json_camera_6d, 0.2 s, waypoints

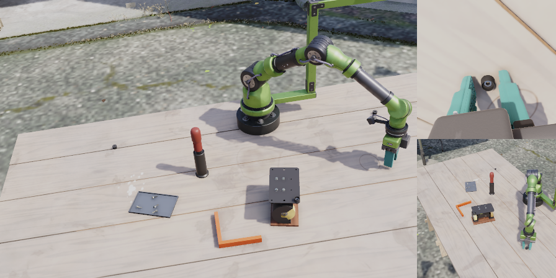R 623 70 1674, 11 76 64, -57 57 -59, 30. Camera 1210, -11 -76 -64
{"arm": {"position": [0.623, 0.070, 1.674], "rotation": [0.814, 0.305, -0.495, -0.572, 0.575, -0.586], "gripper": 0.030}}

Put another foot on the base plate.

{"arm": {"position": [0.623, 0.074, 1.677], "rotation": [0.814, 0.305, -0.495, -0.572, 0.575, -0.585], "gripper": 0.030}}
